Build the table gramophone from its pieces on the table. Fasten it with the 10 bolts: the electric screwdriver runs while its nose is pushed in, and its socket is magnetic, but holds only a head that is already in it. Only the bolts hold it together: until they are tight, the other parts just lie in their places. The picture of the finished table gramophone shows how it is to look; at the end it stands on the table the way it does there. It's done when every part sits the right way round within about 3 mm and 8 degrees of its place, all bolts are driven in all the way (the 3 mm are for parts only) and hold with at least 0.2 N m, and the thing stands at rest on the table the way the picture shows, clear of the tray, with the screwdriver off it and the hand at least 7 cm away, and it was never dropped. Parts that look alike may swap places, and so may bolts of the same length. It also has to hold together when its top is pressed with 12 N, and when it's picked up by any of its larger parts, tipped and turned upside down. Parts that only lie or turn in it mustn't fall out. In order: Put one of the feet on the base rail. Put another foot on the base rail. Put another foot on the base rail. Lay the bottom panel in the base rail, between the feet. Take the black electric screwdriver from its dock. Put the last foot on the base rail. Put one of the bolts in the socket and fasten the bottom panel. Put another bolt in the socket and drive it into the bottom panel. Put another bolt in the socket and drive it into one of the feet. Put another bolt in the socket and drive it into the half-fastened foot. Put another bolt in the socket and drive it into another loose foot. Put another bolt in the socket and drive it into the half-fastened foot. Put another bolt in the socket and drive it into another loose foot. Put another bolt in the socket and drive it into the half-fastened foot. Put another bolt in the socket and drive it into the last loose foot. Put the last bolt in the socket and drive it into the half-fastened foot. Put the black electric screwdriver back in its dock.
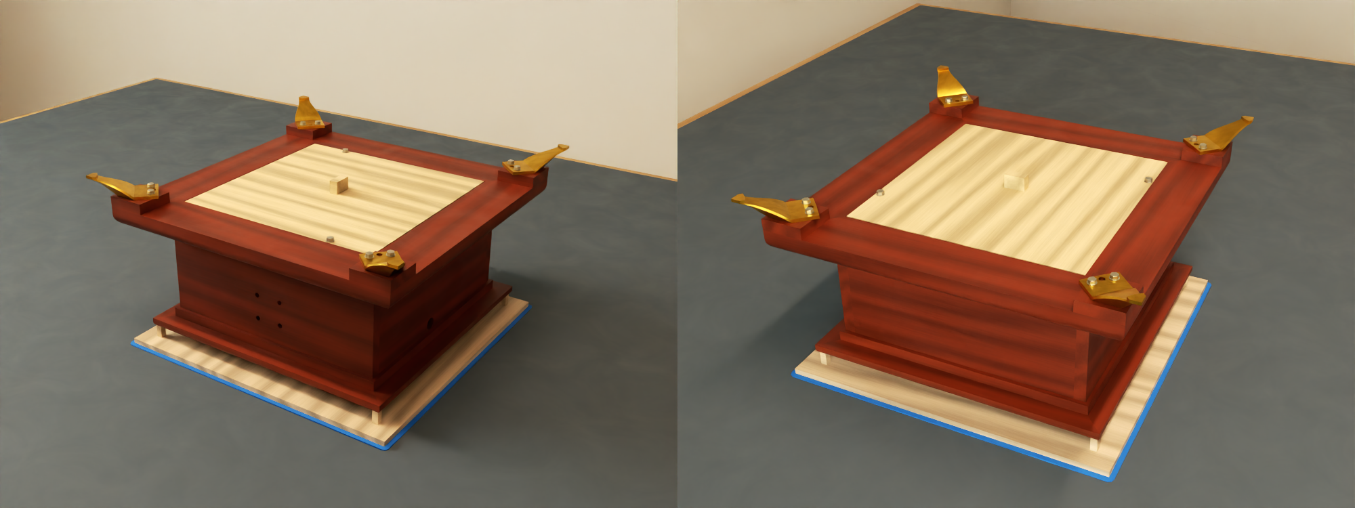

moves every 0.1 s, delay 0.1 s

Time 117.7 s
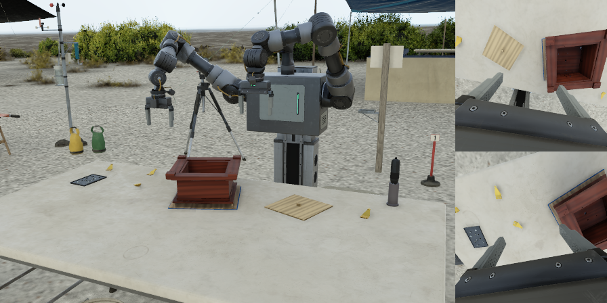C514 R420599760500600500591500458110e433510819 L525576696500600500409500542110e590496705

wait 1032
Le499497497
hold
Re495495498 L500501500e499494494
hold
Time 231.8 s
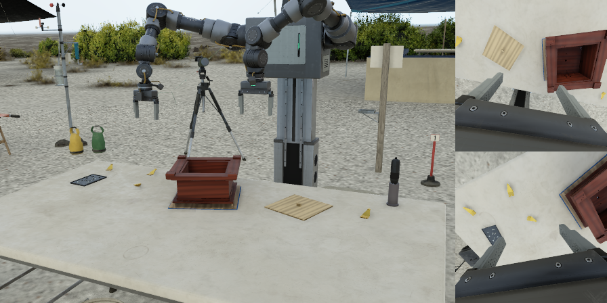C514 R401592772498600494582498443110e416478820 L525577696500600500409500542110e574469684

R480496522496508497500
R482499522495508497500
R485503521494508496500
R488506519494507495500
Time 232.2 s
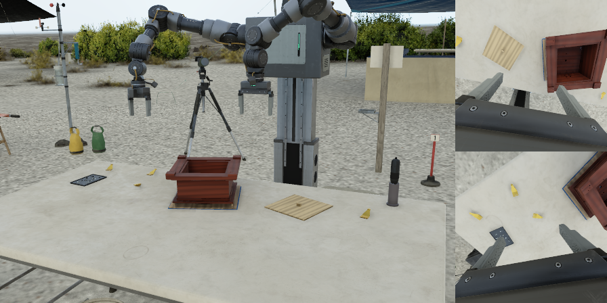C514 R393591780502599487575490435110e417482832 L525577695500600500409500542110e574469684

R492508520495507494500e503517525
R496510523498508495500e503516523
R499511527501509495500e504515520
R502512528502509495500e504514517
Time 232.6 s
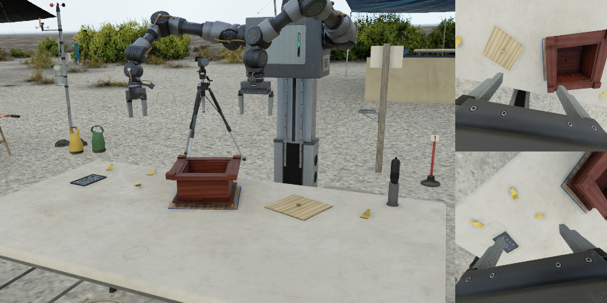C514 R390594789507598481567481428110e418488841 L525577696500600500409500542110e574469684

R506515527503509494500e503516515
R509515523503509494500e502516513
R512518520503508493500e501519510
R513518516503507493500e501520507
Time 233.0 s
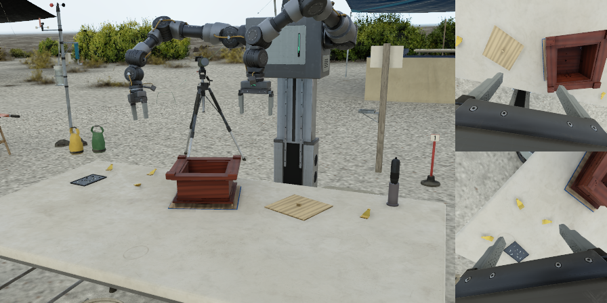C514 R393600799513598483556479420110e420495847 L525576696500600500409500542110e574469684

R514518513503506492500 L500500500
R516518509503505492500e500520501
R517517506503504492500
R517515502503503492500
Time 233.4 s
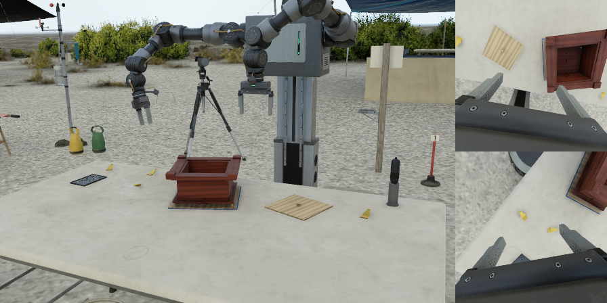C514 R399608804522596485546476415110e420502848 L525577696500600500409500542110e574469684

R515513500504503493500
R515512497504502493500
R513510495504501494500
R511507494504500494500e496512487
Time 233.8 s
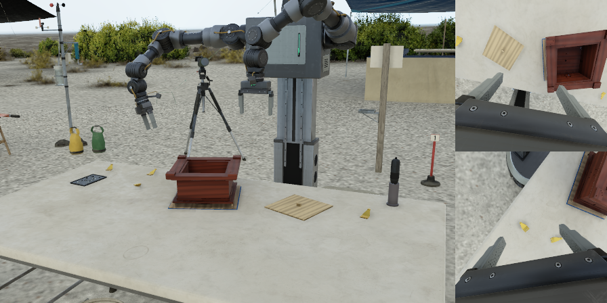C514 R405613803532594489541476412110e419509845 L525576696500600500409500542110e574469684

R509506494504499495500
R502504493505496498500e494506480
R491504493506489503500
R475500491506480509500e492503470
